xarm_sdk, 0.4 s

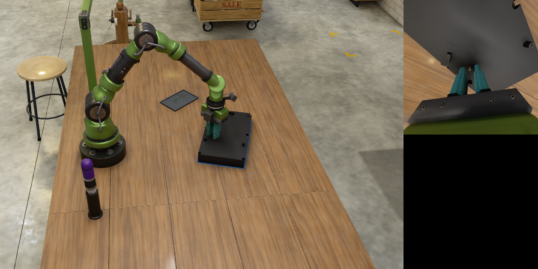R 418 4 819, -2 -2 -100, 67 -74 0, 20. Camera 143 -1389 1902, 13 78 -61, 99 -14 3
arm.set_servo_cartesian([418.4, 4.5, 818.6, 179.9, 1.7, 42.1])
arm.set_gripper_position(182)

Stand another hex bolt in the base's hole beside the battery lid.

arm.set_servo_cartesian([415.2, 3.7, 818.6, 180.1, -0.1, 32.1])
